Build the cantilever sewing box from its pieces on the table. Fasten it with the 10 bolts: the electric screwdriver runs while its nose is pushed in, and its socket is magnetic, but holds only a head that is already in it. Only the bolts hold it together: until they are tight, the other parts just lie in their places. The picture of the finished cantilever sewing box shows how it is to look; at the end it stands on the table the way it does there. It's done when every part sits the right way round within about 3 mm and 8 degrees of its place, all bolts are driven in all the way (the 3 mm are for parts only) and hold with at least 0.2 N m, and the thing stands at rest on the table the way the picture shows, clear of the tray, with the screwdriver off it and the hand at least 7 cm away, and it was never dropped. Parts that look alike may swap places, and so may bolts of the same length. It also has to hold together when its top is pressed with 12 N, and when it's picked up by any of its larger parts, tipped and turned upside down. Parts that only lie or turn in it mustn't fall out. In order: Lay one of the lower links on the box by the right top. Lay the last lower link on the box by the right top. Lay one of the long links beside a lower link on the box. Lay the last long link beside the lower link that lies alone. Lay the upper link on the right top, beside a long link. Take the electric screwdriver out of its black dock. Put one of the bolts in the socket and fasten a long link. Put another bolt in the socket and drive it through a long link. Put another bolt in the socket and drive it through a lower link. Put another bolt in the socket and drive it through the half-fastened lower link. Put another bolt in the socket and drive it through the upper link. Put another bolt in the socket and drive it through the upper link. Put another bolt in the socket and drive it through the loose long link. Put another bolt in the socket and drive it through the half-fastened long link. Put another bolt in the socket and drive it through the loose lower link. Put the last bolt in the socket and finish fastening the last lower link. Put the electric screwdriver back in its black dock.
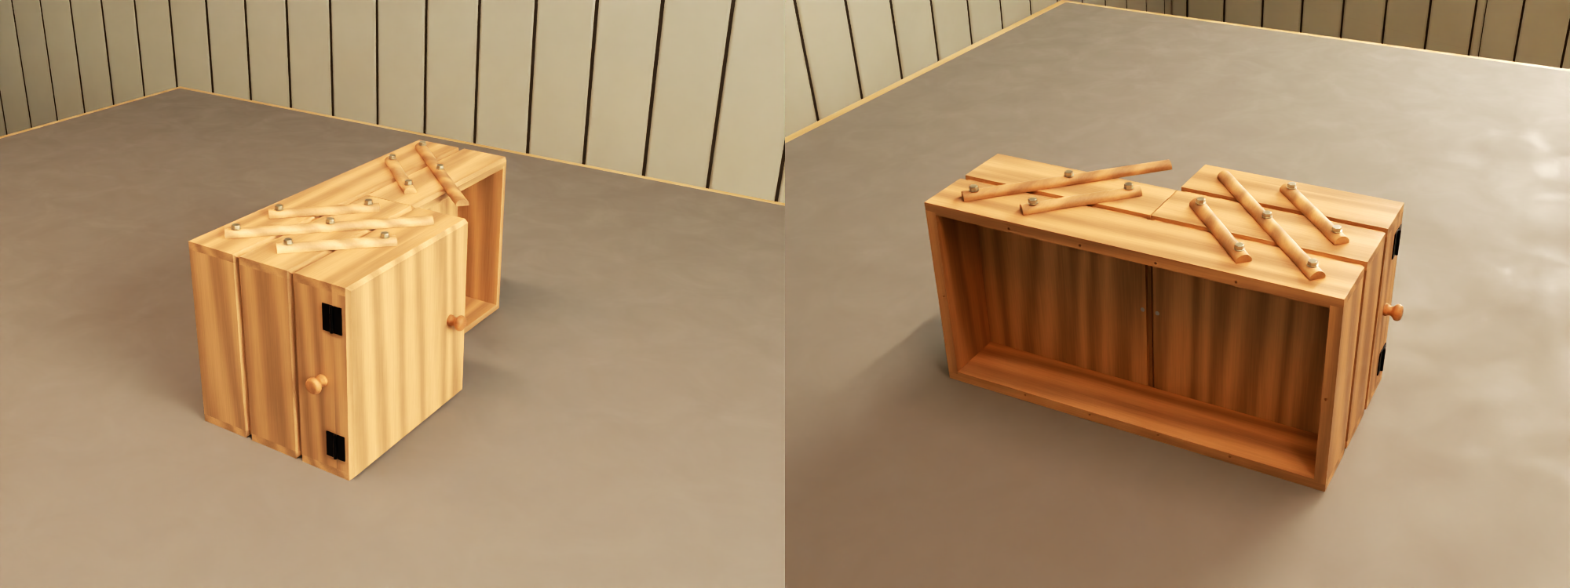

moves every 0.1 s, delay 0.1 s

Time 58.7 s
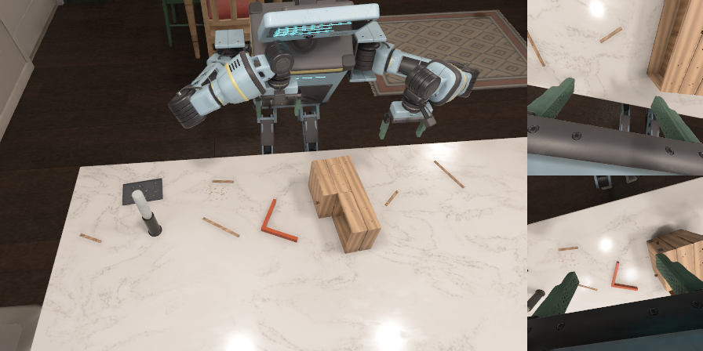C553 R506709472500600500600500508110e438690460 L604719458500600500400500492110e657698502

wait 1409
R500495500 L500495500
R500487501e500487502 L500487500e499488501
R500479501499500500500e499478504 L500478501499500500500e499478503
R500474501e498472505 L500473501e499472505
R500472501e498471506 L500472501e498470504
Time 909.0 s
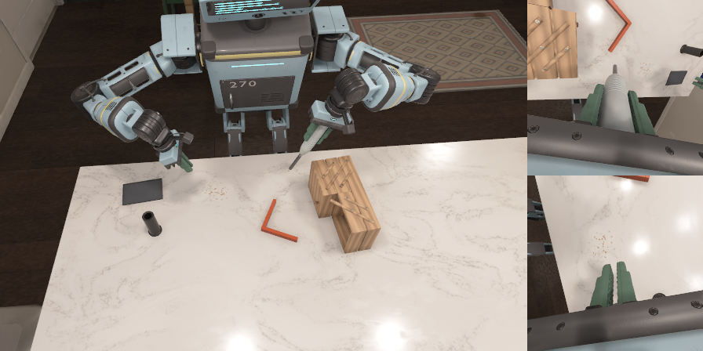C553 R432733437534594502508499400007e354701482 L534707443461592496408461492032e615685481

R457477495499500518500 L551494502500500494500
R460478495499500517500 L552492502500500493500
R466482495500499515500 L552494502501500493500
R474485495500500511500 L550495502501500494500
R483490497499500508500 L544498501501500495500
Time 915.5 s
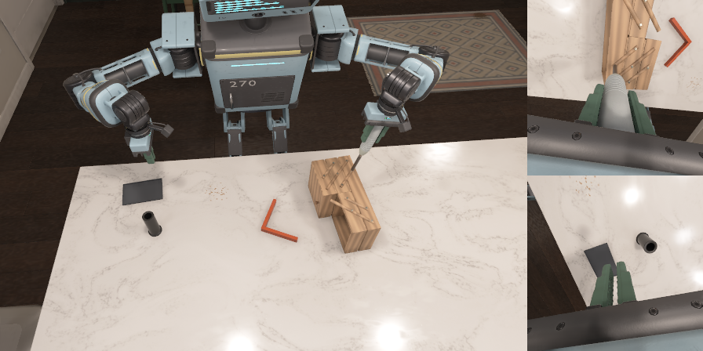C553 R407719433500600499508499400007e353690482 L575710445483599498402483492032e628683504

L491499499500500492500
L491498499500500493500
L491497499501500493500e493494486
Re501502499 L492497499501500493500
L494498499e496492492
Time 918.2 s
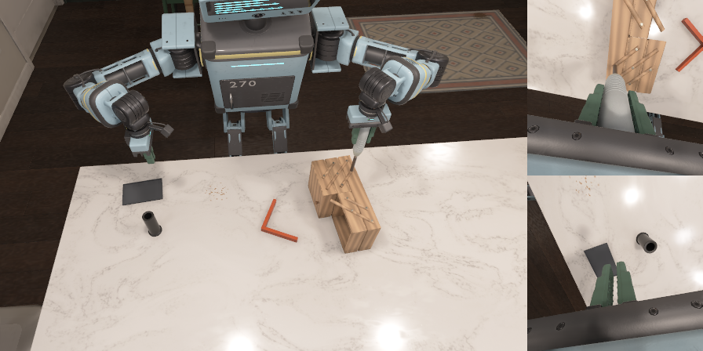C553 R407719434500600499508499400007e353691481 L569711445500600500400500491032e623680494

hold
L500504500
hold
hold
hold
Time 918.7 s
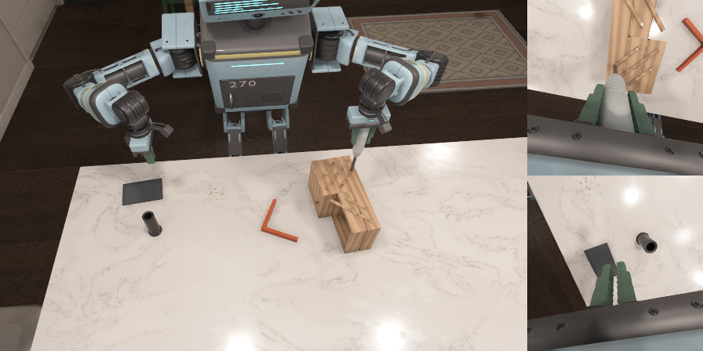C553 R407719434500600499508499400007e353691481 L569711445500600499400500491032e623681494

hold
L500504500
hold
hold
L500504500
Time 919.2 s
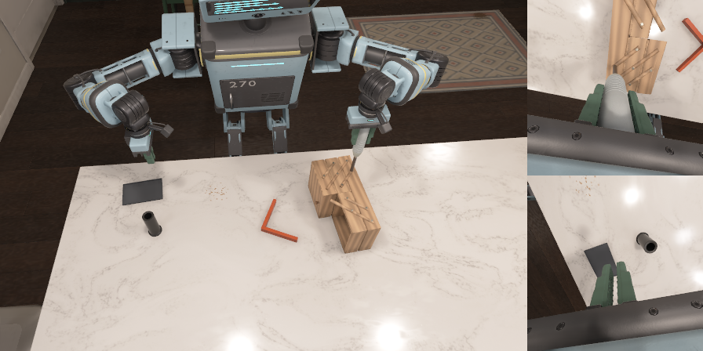C553 R407719434500600499508499400007e353691481 L569711445500600499400500491032e623681494

hold
hold
hold
L500504500
hold
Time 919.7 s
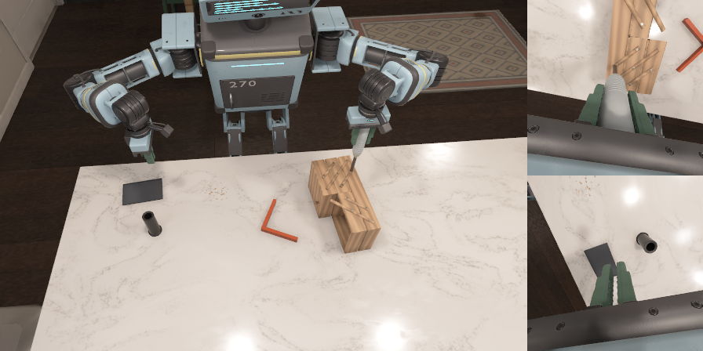C553 R407719434500600499508499400007e353691481 L569712445500600499400500491032e623681494

hold
L501504500
hold
L500504500
hold
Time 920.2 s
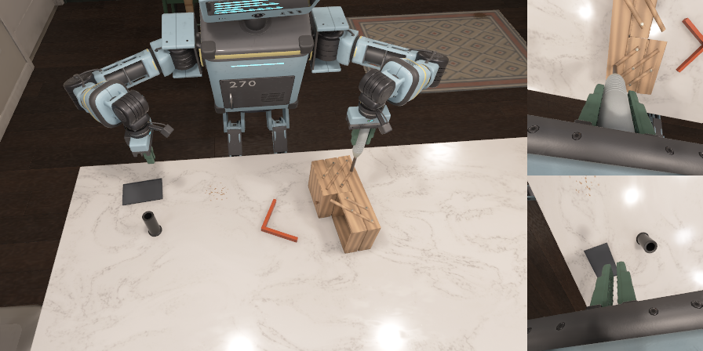C553 R407719434500600499508499400007e353691481 L569712445499600499400499491032e624681494

hold
hold
L500504500
hold
hold
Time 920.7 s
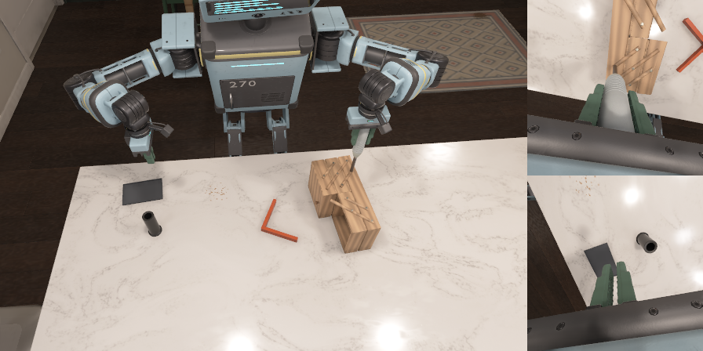C553 R407719434500600499508499400007e353691481 L569712445500600499400500491032e623681494

L500504500
hold
hold
L500504500
hold
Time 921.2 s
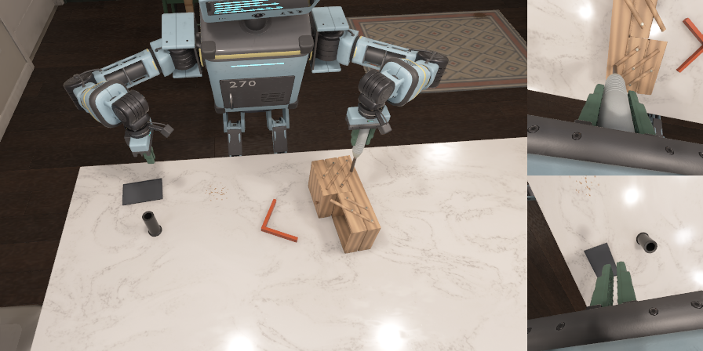C553 R407719434500600499508499400007e353691481 L569712445500600499400500491032e623681494

L500504500
hold
hold
L500504500
hold
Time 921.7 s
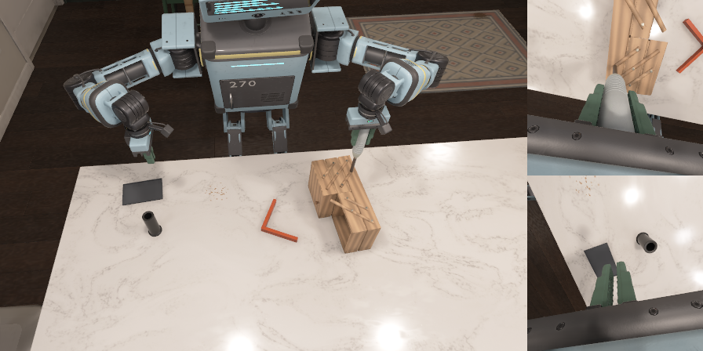C553 R407719434500600499508499400007e353691481 L569712445500600499400500490032e623681494

hold
L500504500
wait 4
Le490544487
hold
hold
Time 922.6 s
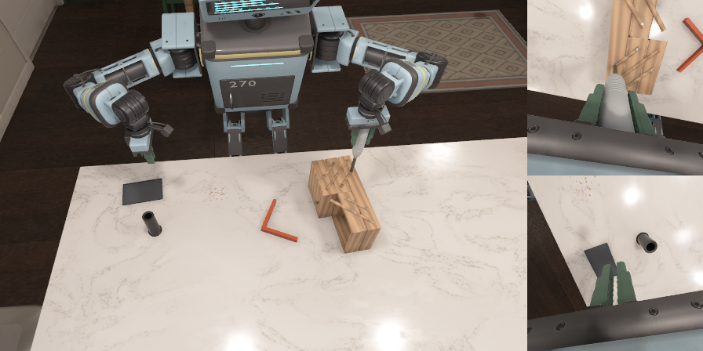C553 R407719434500600499508499400007e353691481 L568712445500600499400500492032e623685492

hold
L500504500
hold
hold
hold
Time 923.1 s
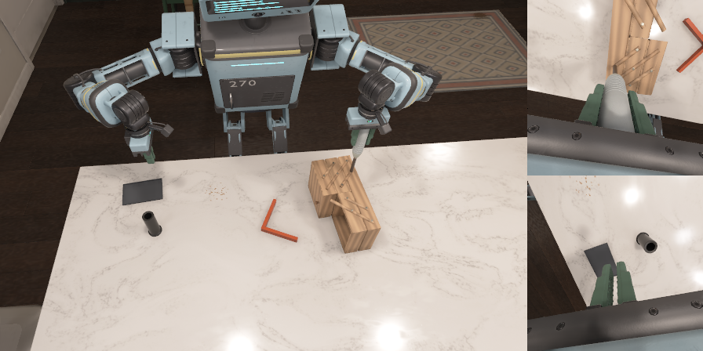C553 R407719434500600499508499400007e353691481 L569713445500600499400500491032e621692490

hold
hold
hold
hold
hold
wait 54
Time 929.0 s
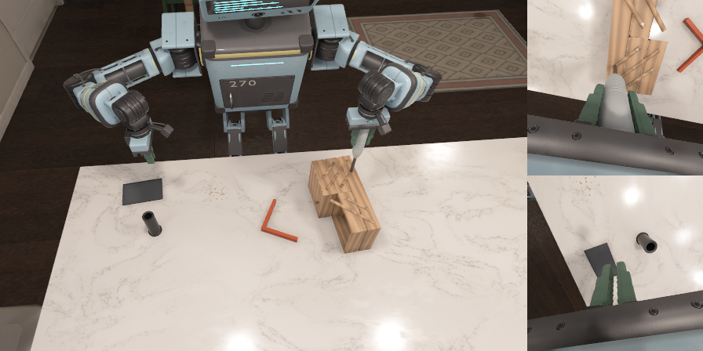C553 R407719434500600499508499400007e353691481 L569713445500600499400500491032e621692490

hold
hold
hold
hold
hold
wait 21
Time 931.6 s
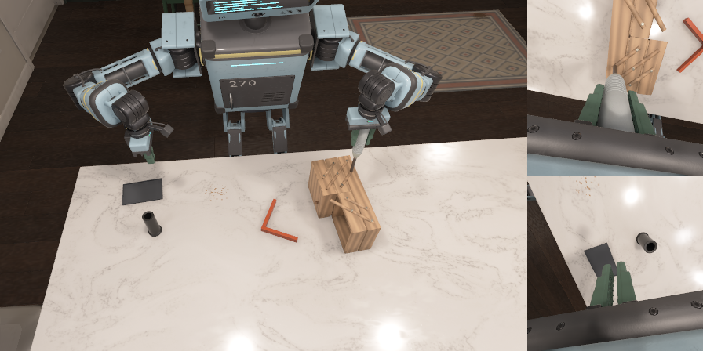C553 R407719434500600499508499400007e353691481 L569713445500600499400500491032e621692490

hold
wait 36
L501502500
L500490500500497500500e502489500
L500478500500495500500e502476499
L499472501500499500500e500473499
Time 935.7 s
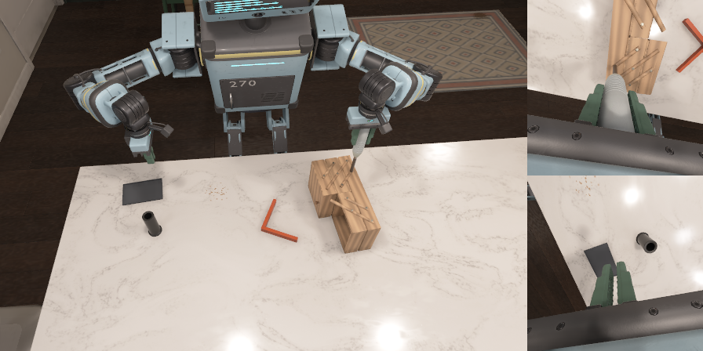C553 R407719433500600499508499400007e353691481 L569711445500600499401500490032e621690490

L499472501500504500500e499475499
R500501500 L499475500e499477499
L500479500e499481500
L500483500
L500490500e500490501
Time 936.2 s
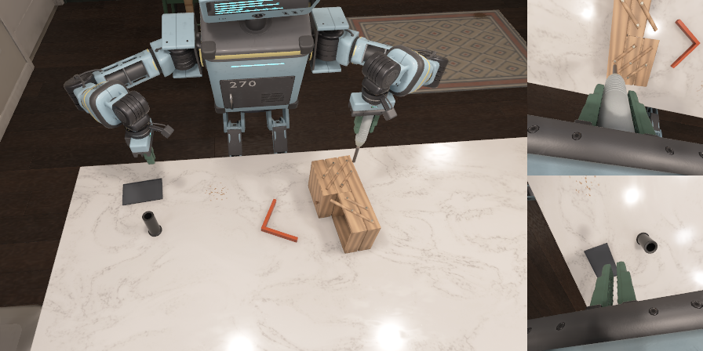C553 R407719433500600500508500400007e353691481 L569698445500600500400500491032e621677490

L500496500
hold
hold
hold
hold
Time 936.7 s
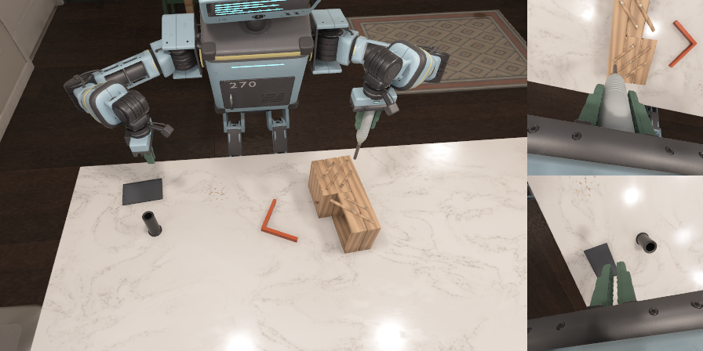C553 R407719433500600499508499400007e353691481 L569695445500600499400500491032e621675490

hold
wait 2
B500497496
B501491491
B501485485
B501480479
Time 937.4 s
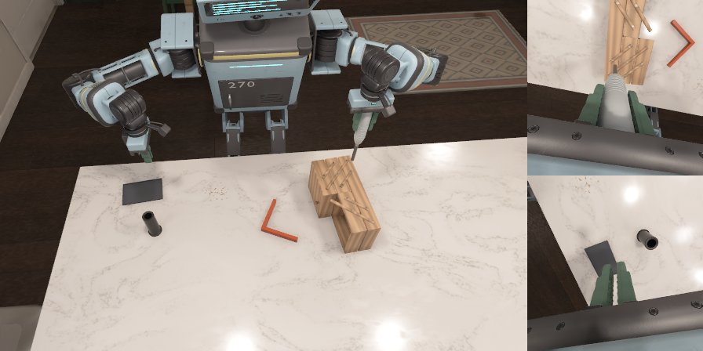C553 R404719435500600499506499400007e351691482 L565695443499600499400499493032e619675488

B501476473
B501471469
L500499500 B501468466
B501466464
B501465462
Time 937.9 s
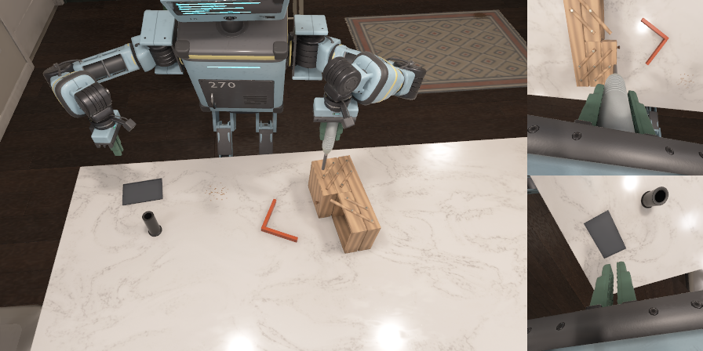C553 R377719443500600499495499400007e331691495 L538695433500600500400500504032e598675473

B501465462
B502465462
B502467464
B501469466
B501472470
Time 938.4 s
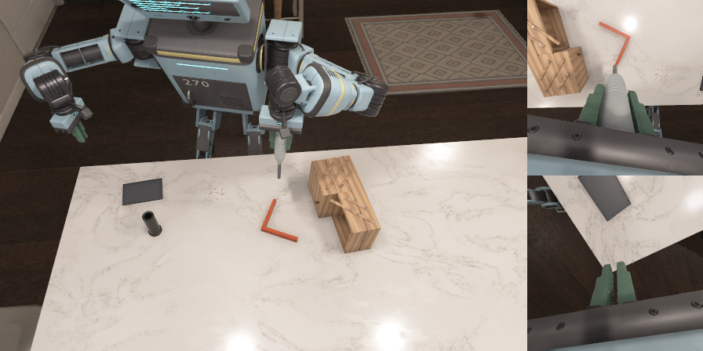C553 R345720458500600499481499402007e307691516 L503695425500600500402500518032e568675456

B501476474
B501480479
B501486484
B500491491
hold
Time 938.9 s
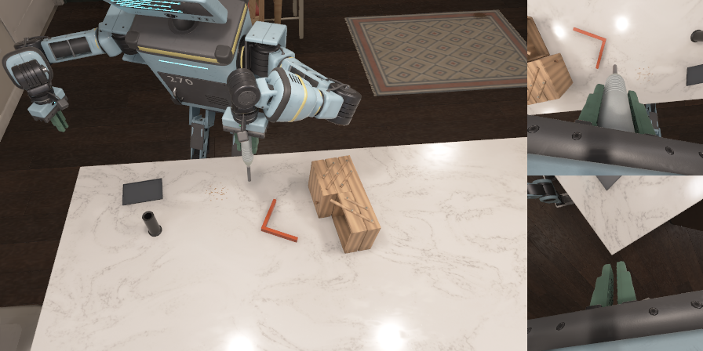C553 R327720469500600499473499404007e293691532 L482695423500600500404500526032e548675448

hold
hold
hold
hold
hold
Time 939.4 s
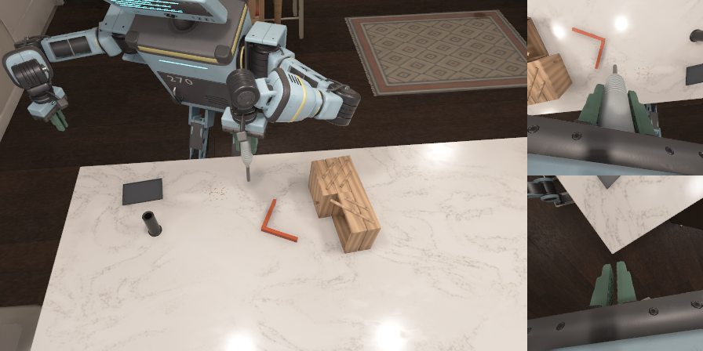C553 R327719469500600499473499404007e293691533 L482695423500600500404500526032e547675448

hold
hold
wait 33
L497500500
L493501500e497496498
L485503498e493491496
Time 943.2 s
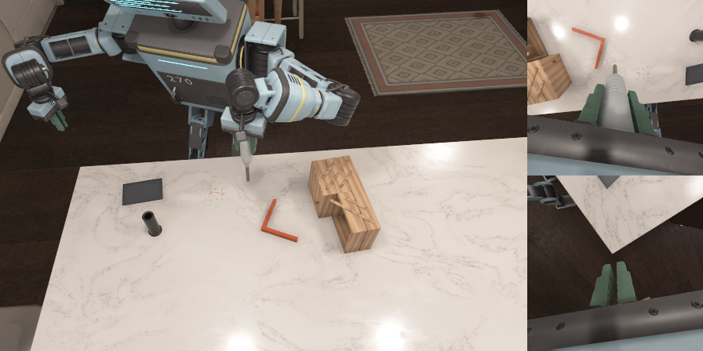C553 R327719469500600499473499404007e293691533 L482695423500600500404500526032e546675447

L476504497500499500500e487487493
L467507495e480481490
L459510493500499500500e474477489
Re500502499 L453511492500498500500e466482485
L448509492499498501500
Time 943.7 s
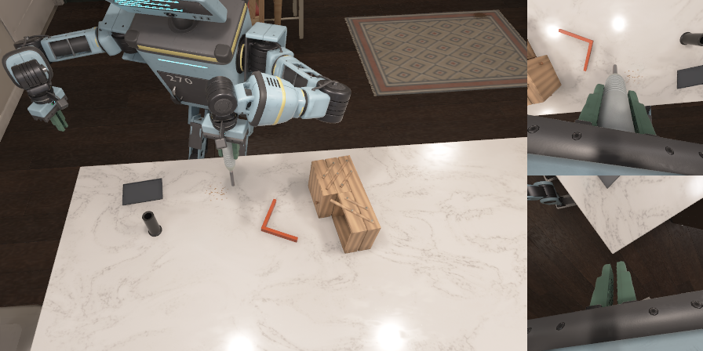C553 R327720469500600500473500404007e293691533 L467699421500600500403500525032e537667443

L449515493500498500500
L449508493499498501500e455496486
Re500500500 L450514493
L450513492500499501500e454500490
L450515492501498500500
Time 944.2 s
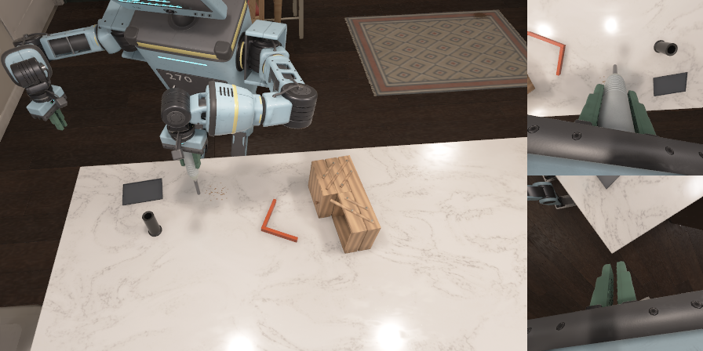C553 R327719469500600499473499404007e293690533 L440705417499600499402500522032e514664434

L450502490498498501500
L453509492499498500500
L453511492
L456512492500499500500
L462514494
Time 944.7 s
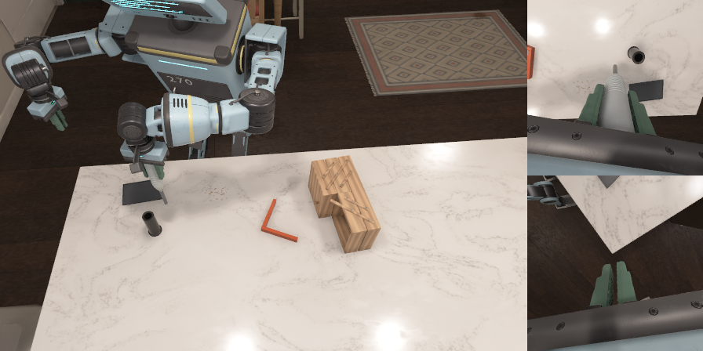C553 R327719469500600499473499404007e293692533 L413711412500600500402500519032e487666432

L471514495500499501500
L481512495
L489509497500499500500
L495505499
L498503500
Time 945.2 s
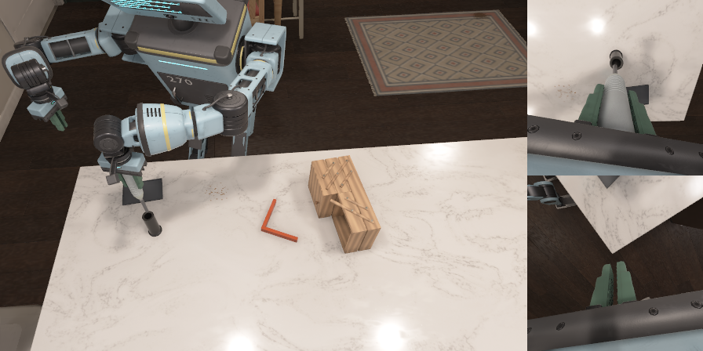C553 R327719469500600499473499404007e293692533 L399718409500600500401500517032e472670435

hold
hold
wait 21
L500500500
L500502500
L500507500
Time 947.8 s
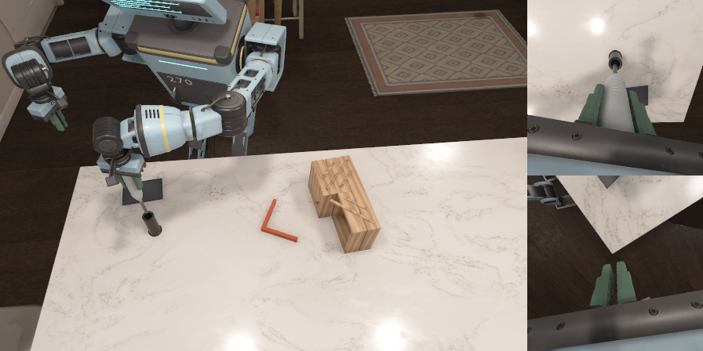C553 R327719469500600499473499404007e293692533 L398719409500600500401500517032e471671435

L499515499
L499522499
L498528500
L499531501
L500531501
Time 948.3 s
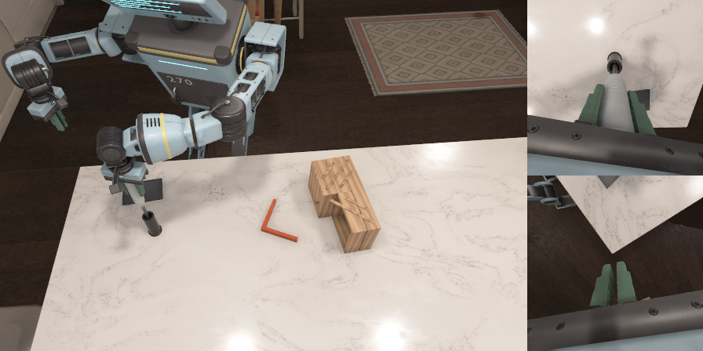C553 R327719469500600499473499404007e293692533 L398729409500600500401500516032e471676434

L501527500
L501523499
L500518500
L500512501
L500507500
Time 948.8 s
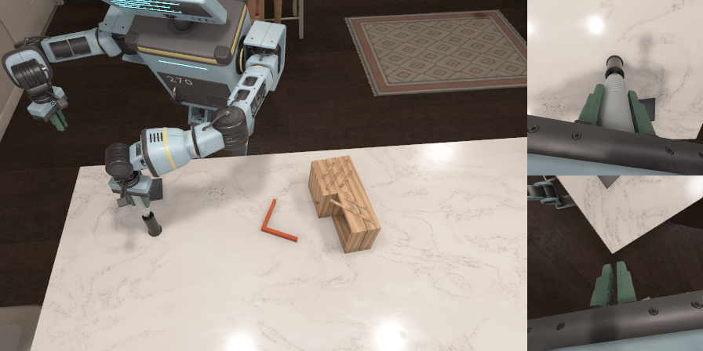C553 R327719469500600499473499404007e293692533 L398744409500600500401500516032e471684433

L500506500
L500505500
L500503500
hold
L500499500
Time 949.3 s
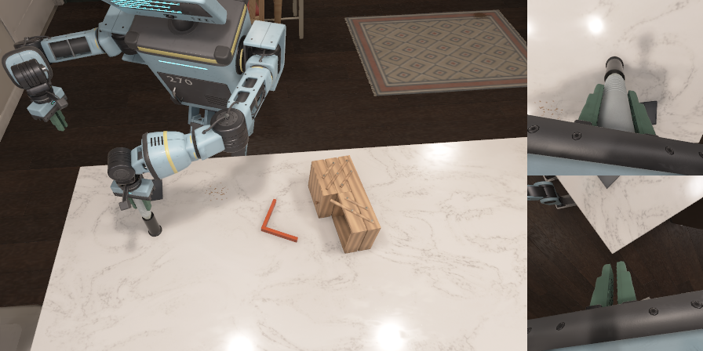C553 R327719469500600499473499404007e293692533 L398747409500600500401500516032e471686433

hold
hold
L500499500
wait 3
L500500500
L500501500
L500501500
L500502499499500500524
L500502499
